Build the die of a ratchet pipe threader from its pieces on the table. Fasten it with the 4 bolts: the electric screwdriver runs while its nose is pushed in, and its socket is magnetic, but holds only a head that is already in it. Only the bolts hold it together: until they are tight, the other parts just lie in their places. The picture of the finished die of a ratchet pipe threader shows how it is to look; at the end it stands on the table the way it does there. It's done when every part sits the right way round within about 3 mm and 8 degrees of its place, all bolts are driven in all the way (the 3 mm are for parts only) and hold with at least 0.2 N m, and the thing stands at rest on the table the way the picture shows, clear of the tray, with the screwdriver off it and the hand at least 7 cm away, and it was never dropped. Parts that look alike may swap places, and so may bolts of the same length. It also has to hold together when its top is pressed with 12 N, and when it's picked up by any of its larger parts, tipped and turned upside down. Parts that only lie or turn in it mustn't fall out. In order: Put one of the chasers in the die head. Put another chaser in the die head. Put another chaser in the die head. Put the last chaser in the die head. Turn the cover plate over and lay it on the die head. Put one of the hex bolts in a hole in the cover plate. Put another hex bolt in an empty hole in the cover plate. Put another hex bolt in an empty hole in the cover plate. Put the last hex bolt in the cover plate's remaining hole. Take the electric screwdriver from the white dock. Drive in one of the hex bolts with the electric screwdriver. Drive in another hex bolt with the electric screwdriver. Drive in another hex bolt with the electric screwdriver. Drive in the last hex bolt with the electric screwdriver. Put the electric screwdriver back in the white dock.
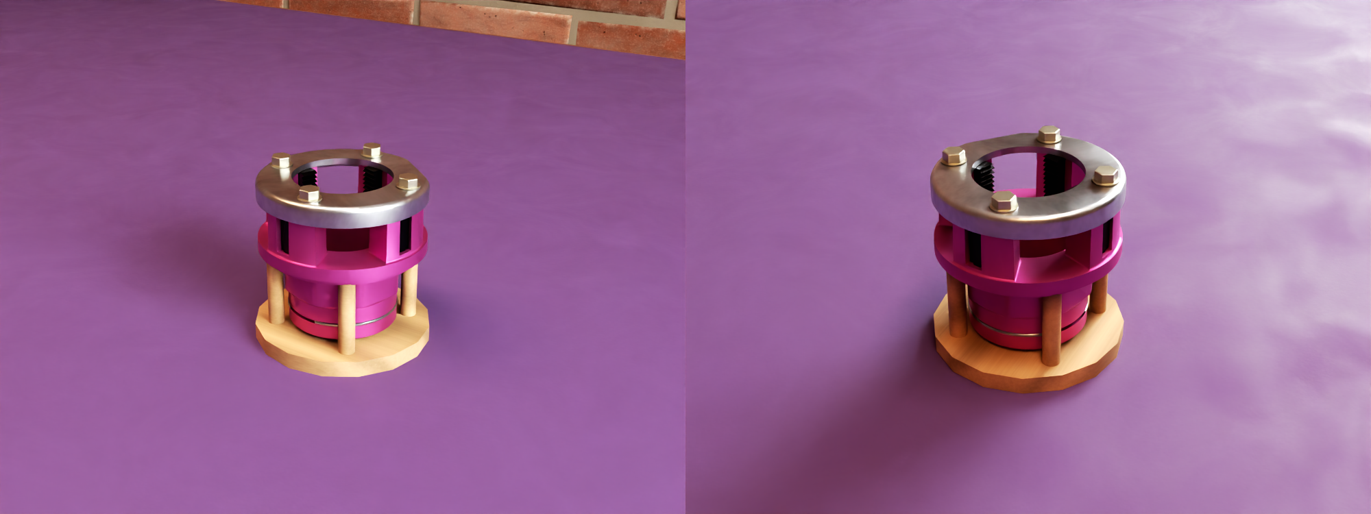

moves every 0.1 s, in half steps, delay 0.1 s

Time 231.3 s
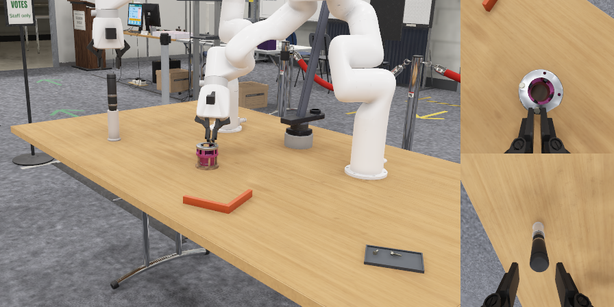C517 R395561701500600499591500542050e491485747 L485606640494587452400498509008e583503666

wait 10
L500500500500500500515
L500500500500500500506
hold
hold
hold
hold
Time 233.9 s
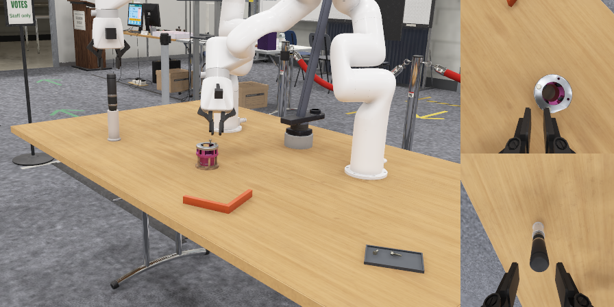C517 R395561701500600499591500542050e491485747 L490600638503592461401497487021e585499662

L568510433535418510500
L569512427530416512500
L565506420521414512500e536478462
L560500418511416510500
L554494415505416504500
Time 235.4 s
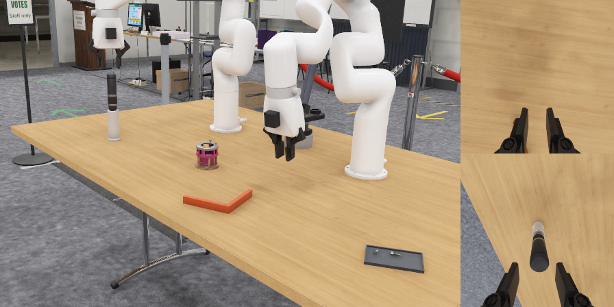C517 R395561701500600499591500542050e491485747 L537597571510598514580500440024e583491645

L553492410504416497500
L547494412503418499500
L551494409503416499500e504490431
L549494413503418499500
L553494410502416501500
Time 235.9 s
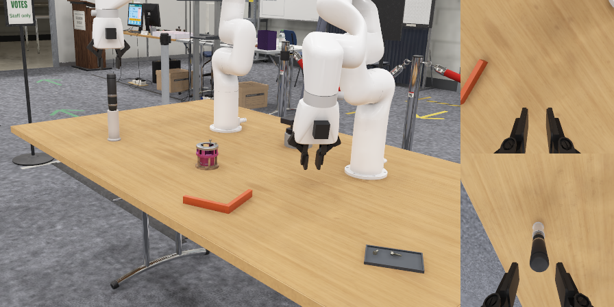C517 R395561701500600499591500542050e491485747 L551595547497598522599500515024e581488627

L555494409502416501500e547492431
L552494407500420500500e516500448
L549496408496422498500
L547510407486430487500
R500500500 L553524410478444472500
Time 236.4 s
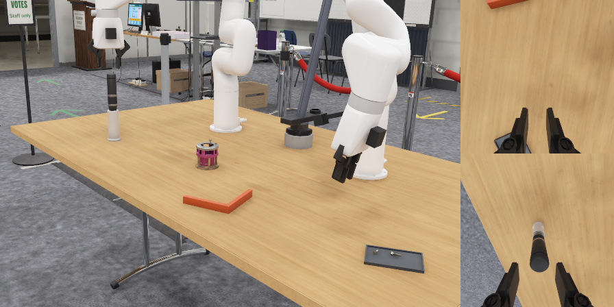C517 R395561701500600499591500542050e491485747 L565594522483598514560499580024e585488611

L550536415473460451500
L554546415466470432500
L547552421467478422500
L553550423469480421500
L544548432477484429500
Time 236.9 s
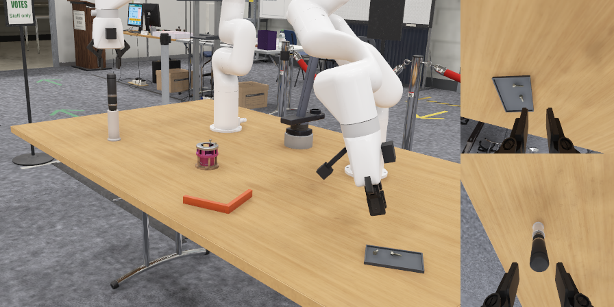C517 R395561701500600499591500542050e491485747 L580605499536593489530500595024e552507606

R500500500 L532546449485490444500
L522536468489494463500
L509526486494498481500
L502510492
L499504497499500497500
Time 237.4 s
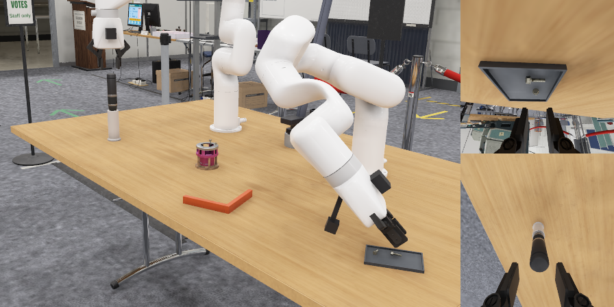C517 R395561701500600499591500542050e491485747 L586615490567572484522500597024e535537600

hold
hold
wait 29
L499502502500500500489
L497506501
L495510502
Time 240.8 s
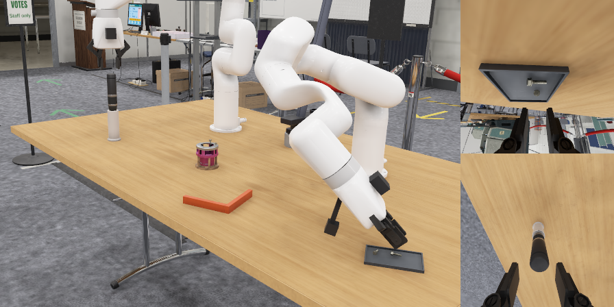C517 R395561701500600499591500542050e491485747 L586615490568572484522500597024e535538600

L496512500
L498512499
L500512500
L500512500
L500510500
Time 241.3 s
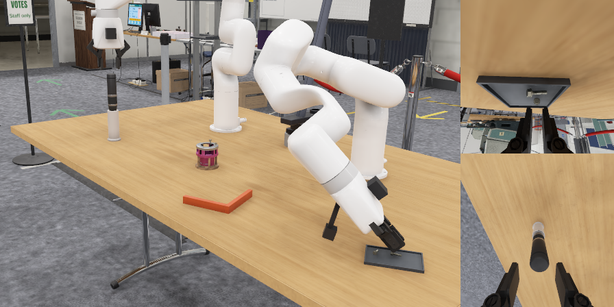C517 R395561701500600499591500542050e491485747 L585618490568572484522500597013e534539600

L500508500
L500506500
L500506500
L501504498
hold
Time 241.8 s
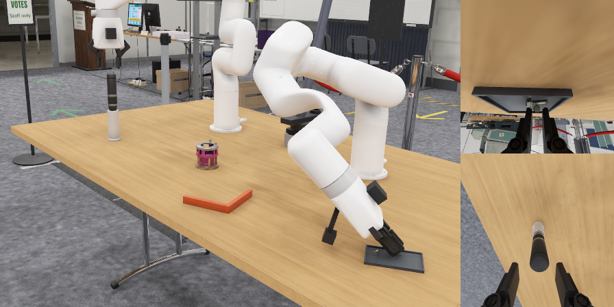C517 R395561701500600499591500542050e491485747 L585620490568572484522500597013e534541599

L498504499
hold
L500504500
L500500500
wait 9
L500500500500500500493
L500500500500500500493
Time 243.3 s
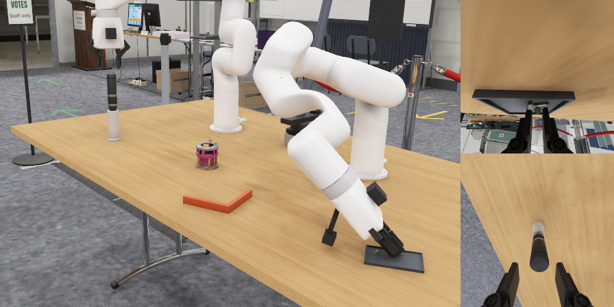C517 R395561701500600499591500542050e491485747 L585621490568572484522500597013e534541599

L500500500500500500493
L500500500500500500487
hold
hold
hold
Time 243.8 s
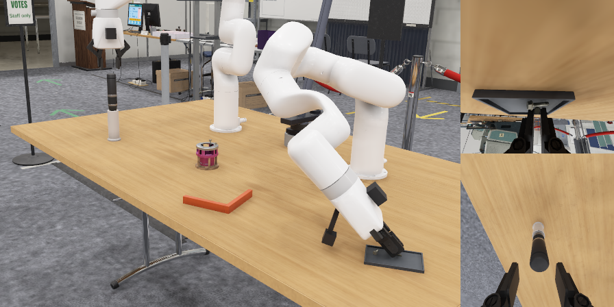C517 R395561701500600499591500542050e491485747 L585621490568572484522500597008e534541599

hold
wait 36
L499492502500502500500
L498484504501504503500
L488472510502514510500
L481466522506526519500
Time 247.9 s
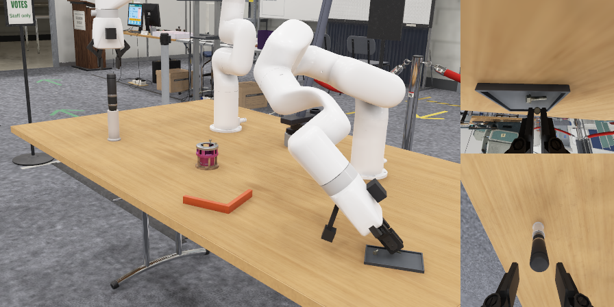C517 R395561701500600499591500542050e491485747 L584618490566573483525500597008e534539600

L464468538513544533500
L456480554522560542500
L445486567529568545500
L441488571534568541500
L435486575533562534500e622400506
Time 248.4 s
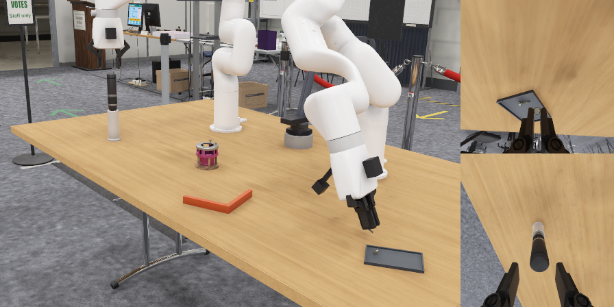C517 R394561701500600499591500542050e491485747 L572612504527593476568500573008e549509609

L434488577529550523500
L432490580523538513500
R500500500 L435488580514528507500e557470530
L432488580510524503500
L434488581508522502500
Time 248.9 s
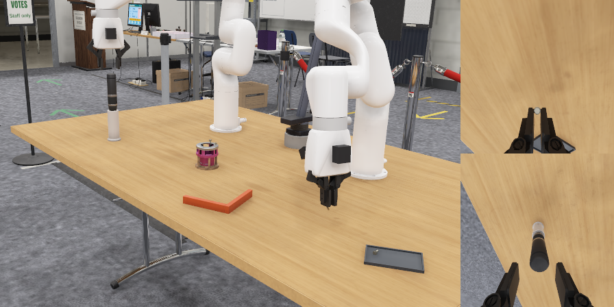C517 R395561701500600499591500542050e491485747 L554608525504599489591501540008e574491615

R500500500 L430488586510522503500
L430488584510522503500
L429488581508522502500
L435488580509520500500
L434484581509522500500
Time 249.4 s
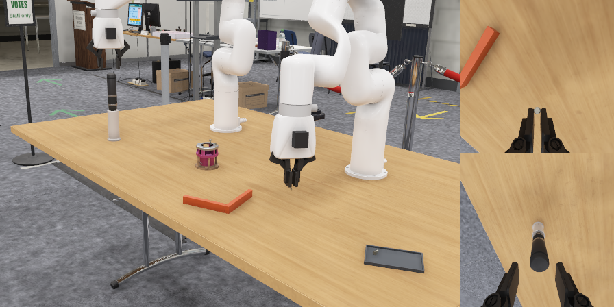C517 R394561701500600499591500542050e491485747 L536606547500600496598501520008e584487623

L435482580508522502500
L431484582508522502500
L432488580509522500500e501502512
L430490580509522500500
L432492580511520501500
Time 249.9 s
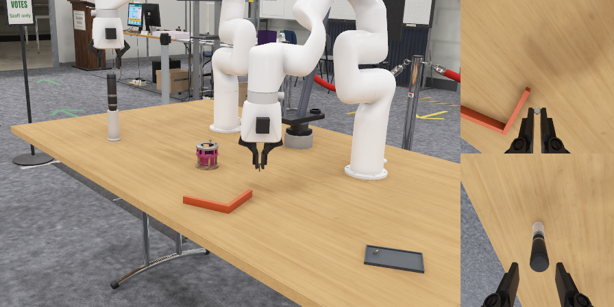C517 R395561701500600499591500542050e491485747 L517602570500600504600500499008e584488630

L431490582513518500500e487502489
L429486583516518499500
L430486586519516498500
L434488586523512498500
L435488584524512496500
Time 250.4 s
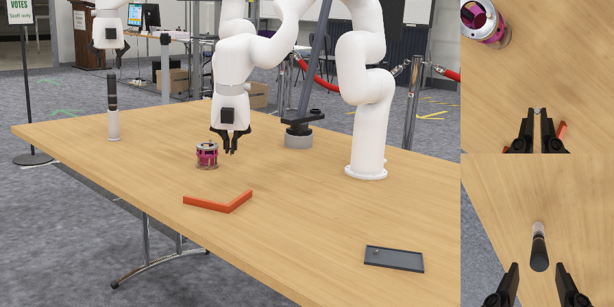C517 R395561701500600499591500542050e491485747 L498599593503598517599500483008e579489631

L433488583525510494500
L436490582525510494500e442532514
L442496574522510495500
L453506560519506498500
L472520549512504497500
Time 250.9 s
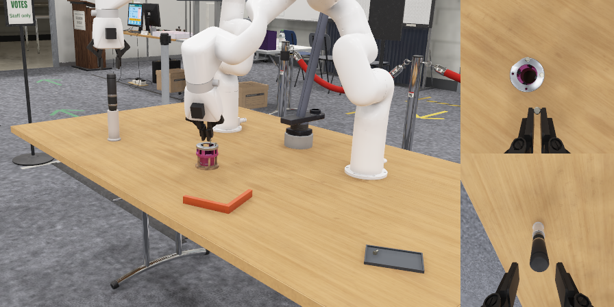C517 R395561701500600499591500542050e491485747 L481597614510592537596501473008e564497637

L488524525507502499500
L497520516
L502514505
hold
hold
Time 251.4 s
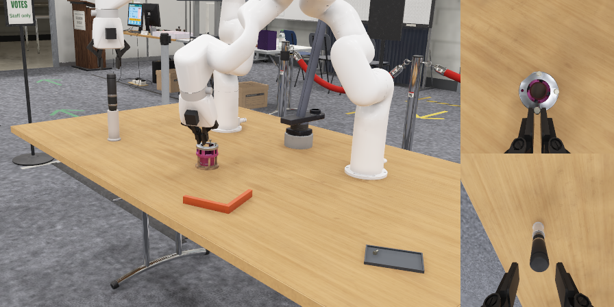C517 R395561701500600499591500542050e491485747 L479602620511590541596501472008e559501639

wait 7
L500502500
L503504499500498504500
L504506497501494507500
L502506496502496505500
L500504500
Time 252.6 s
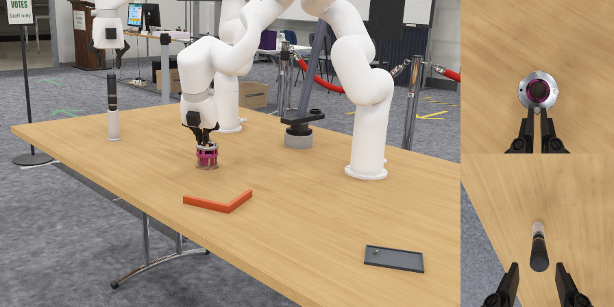C517 R395561701500600499591500542050e491485747 L480602620508591542596504474008e560500639

L501506503
hold
L500504500
hold
L500502500
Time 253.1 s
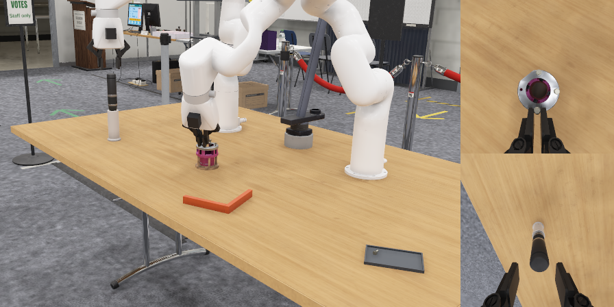C517 R395561701500600499591500542050e491485747 L480603620507590542596505474008e560501639

hold
L502502501
hold
L500504500
hold
L500500500
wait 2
L500500500
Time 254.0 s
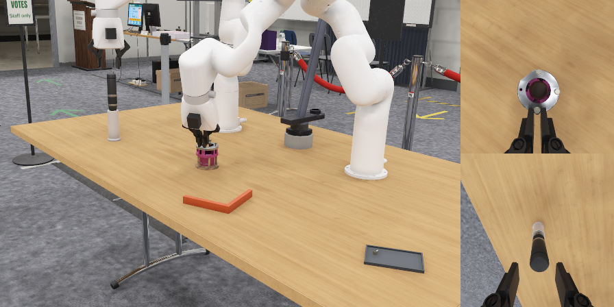C517 R395561701500600499591500542050e491485747 L480604620507590542596504474008e560501639

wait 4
L499502502502500501500
hold
L501502503
hold
L503502504
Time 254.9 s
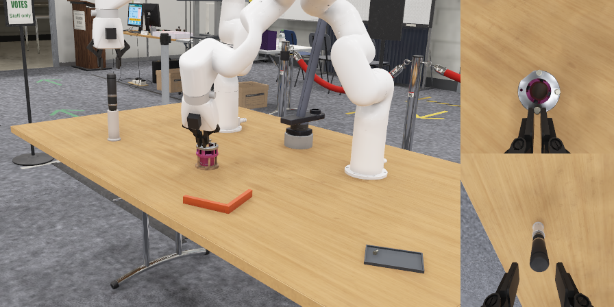C517 R395561701500600499591500542050e491485747 L480604620507590543596505474008e560501639

L501502503
L501502503
L499502502505500498500
L500502500511500496500
L500504500513500495500
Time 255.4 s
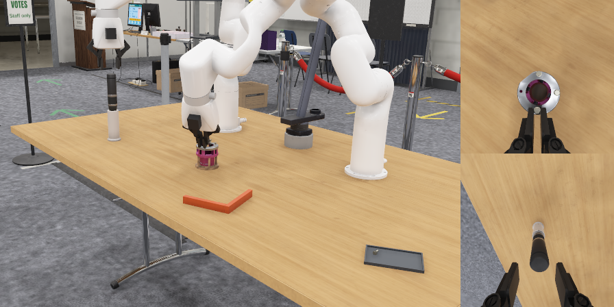C517 R395561701500600499591500542050e491485747 L480604621508588546597505474008e558502638

L501504498512500497500
L499506497513500495500
L499506497515500496500
L499506497515500496500
L498504495512500497500
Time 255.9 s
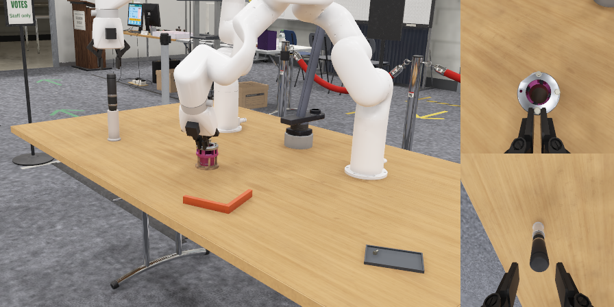C517 R395561701500600499591500542050e491485747 L480605620511582556597505475008e554505635

L500504496508500497500
L499502497
L499504497
hold
L501502498
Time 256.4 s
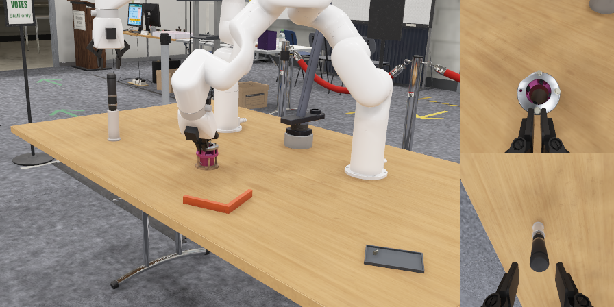C517 R395561701500600499591500542050e491485747 L479607620512579560597504475008e551507633

hold
hold
hold
hold
hold
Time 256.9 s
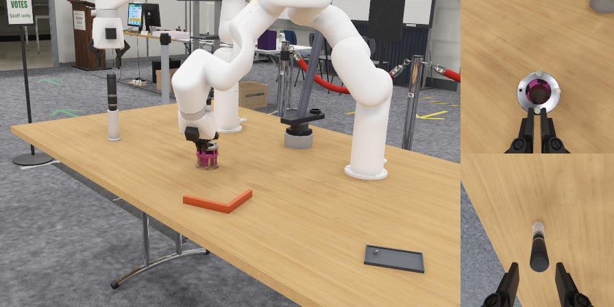C517 R395561701500600499591500542050e491485747 L479607620512579560597504475008e551507633

hold
hold
hold
hold
hold
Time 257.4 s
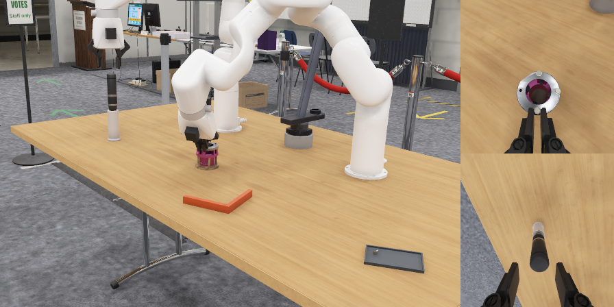C517 R395561701500600499591500542050e491485747 L479607620512579560597504475008e551507633

hold
hold
hold
hold
hold
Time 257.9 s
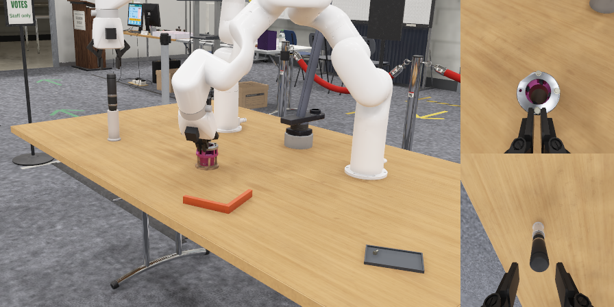C517 R395561701500600499591500542050e491485747 L480607619512579560597504475008e551507633

hold
hold
hold
hold
hold
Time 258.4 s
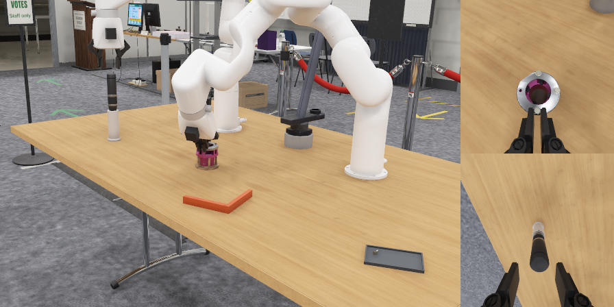C517 R395561701500600499591500542050e491485747 L480607619512579560597504475008e551507633

hold
hold
hold
hold
hold
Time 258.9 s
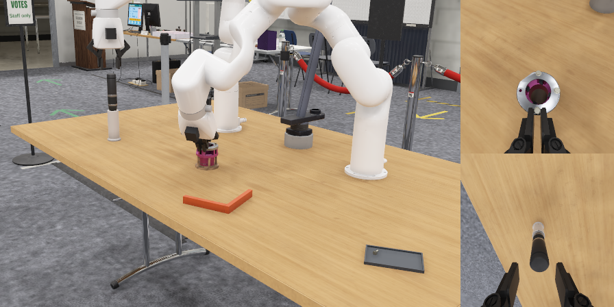C517 R395561701500600499591500542050e491485747 L480607619512579560597504475008e551507633

hold
hold
hold
hold
hold
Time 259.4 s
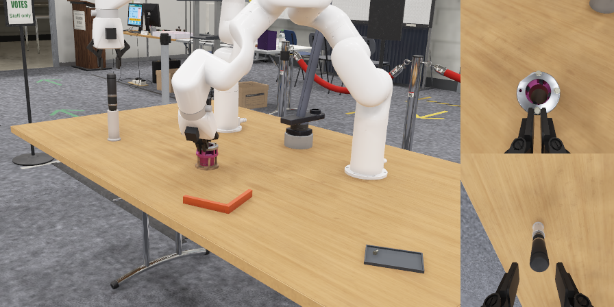C517 R395561701500600499591500542050e491485747 L480607619512579560597504475008e551507633

hold
L500500500500500500514
L500500500500500500506
hold
hold
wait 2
